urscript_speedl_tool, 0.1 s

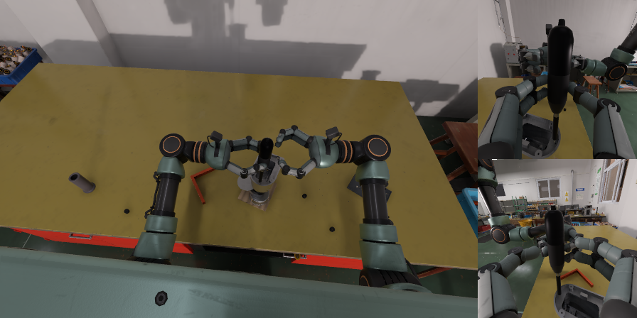R 96 443 304, -100 -1 -1, -1 0 100, 48, tips 0 -33 130, 12 32 131, -12 32 131. L 60 471 302, 99 -1 -13, -13 1 -99, 26, tips 0 23 145, 12 -20 146, -12 -20 146. Base. Camera 799, 0 84 54, 100 0 0

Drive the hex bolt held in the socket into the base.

speedl(in_tool([0.000, 0.000, 0.000, 0.00, 0.00, 0.00]), a=5) # right
rq_move(157) # right
set_thumb([0.000, 0.000, 0.000]) # right
set_index([0.000, 0.000, 0.000]) # right
set_middle([0.000, 0.000, 0.000]) # right
speedl(in_tool([-0.001, 0.004, -0.002, 0.00, 0.00, 0.00]), a=5) # left
rq_move(232) # left
set_thumb([0.000, 0.000, 0.000]) # left
set_index([0.000, 0.000, 0.000]) # left
set_middle([0.000, 0.000, 0.000]) # left
set_base([0.000, 0.000, 0.00])
